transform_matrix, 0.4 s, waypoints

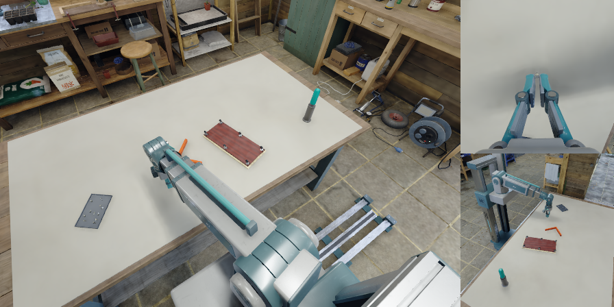R 564 91 59, -3 2 -100, -99 16 4, 6. Base. Camera 18 130 902, 51 -33 -79, -54 -84 0
matrix: -0.160 -0.986 -0.033 0.564 -0.987 0.160 0.024 0.091 -0.019 0.037 -0.999 0.059; gripper: 0.006
base: 0.000 0.000 0.000

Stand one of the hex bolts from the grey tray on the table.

matrix: -0.183 -0.982 -0.036 0.557 -0.979 0.185 -0.082 0.069 0.087 0.020 -0.996 0.025; gripper: 0.000
base: 0.000 0.001 0.000
